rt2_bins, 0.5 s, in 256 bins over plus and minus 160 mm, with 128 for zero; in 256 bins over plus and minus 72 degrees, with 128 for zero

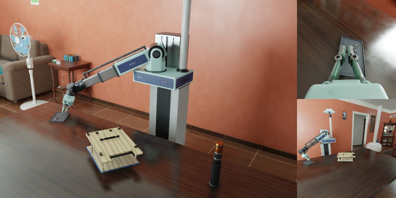R 574 -390 43, 79 48 -39, 60 -74 30, 6. Base. Camera 1731 1055 792, -78 -52 -35, -56 83 3

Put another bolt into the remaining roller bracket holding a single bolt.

0 143 191 143 72 119 162 254 128 128 128
